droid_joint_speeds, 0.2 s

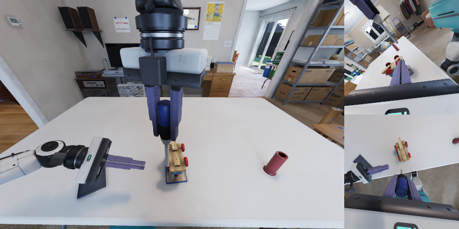R joints 142 8 -107 87 -38 88 90, 359 14 320, 0 0 -100, -35 -94 0, 30. L joints 57 72 -74 114 153 -46 60, 389 103 146, 3 -96 -27, -86 11 -50, 2. Torso joints 266. Base. Camera 160 0 496, 84 0 -54, 0 -100 0

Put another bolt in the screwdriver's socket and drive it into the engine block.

[-0.01, 0.00, 0.00, 0.01, -0.01, -0.01, 0.00, 1.00, -0.40, -0.05, 0.15, 0.20, 0.33, 0.24, 0.77, 1.00, 0.005, 0.000, 0.000, 0.00]
